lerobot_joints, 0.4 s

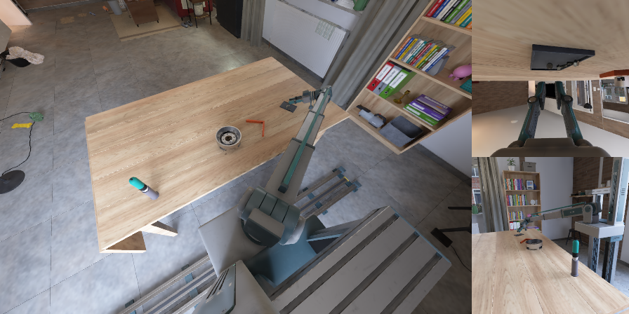R joints 62 79 258 255 57 -95 73, 650 -708 54, 64 57 -52, -67 74 0, 18. Torso joints 630. Base. Camera 14 136 844, 45 -26 -85, -50 -87 0
{"j1.pos": 61.5, "j2.pos": 78.9, "j3.pos": 257.7, "j4.pos": 255.2, "j5.pos": 56.8, "j6.pos": -95.5, "j7.pos": 73.4, "grip.pos": 18, "t1.pos": 630.0, "forward.pos": 0.0, "left.pos": 0.0, "turn_left.pos": 0.0}

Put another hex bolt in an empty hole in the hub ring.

{"j1.pos": 62.0, "j2.pos": 77.3, "j3.pos": 261.4, "j4.pos": 258.8, "j5.pos": 59.7, "j6.pos": -95.8, "j7.pos": 72.1, "grip.pos": 18, "t1.pos": 630.0, "forward.pos": 0.0, "left.pos": 0.0, "turn_left.pos": 0.0}
